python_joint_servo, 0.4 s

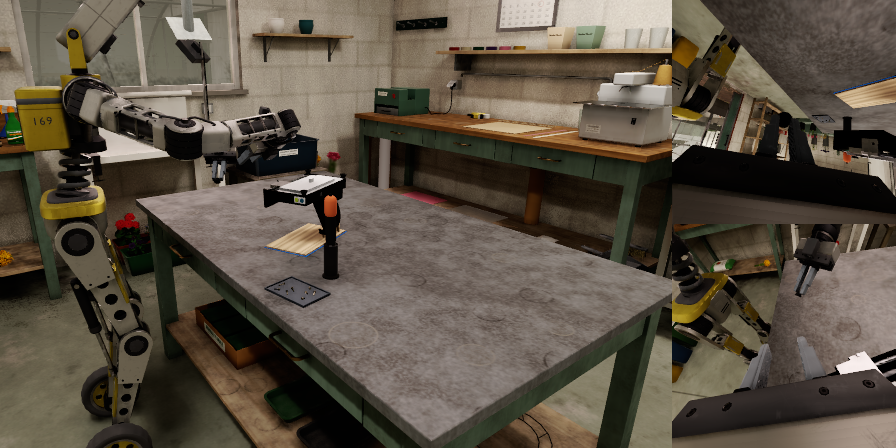R joints 66 51 -61 71 127 -99 89, 451 -226 1046, -33 75 -58, 91 41 0, 37. L joints 51 28 -57 84 103 -81 105, 415 18 945, -34 -69 -64, 90 -45 1, 14. Torso joints 470. Base. Camera 30 -1643 1336, 43 85 -32, 89 -45 0
right.servo_j([1.156, 0.889, -1.069, 1.247, 2.223, -1.725, 1.552])
right.gripper.move(0.037)
left.servo_j([0.883, 0.494, -1.001, 1.465, 1.792, -1.405, 1.840])
left.gripper.move(0.014)
torso.move(0.470)
base.move(0.000, 0.000, 0.000)

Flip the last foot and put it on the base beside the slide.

right.servo_j([0.912, 0.929, -0.991, 1.534, 2.468, -1.281, 1.660])
left.servo_j([0.686, 0.576, -0.783, 1.606, 2.018, -1.198, 1.889])
left.gripper.move(0.007)
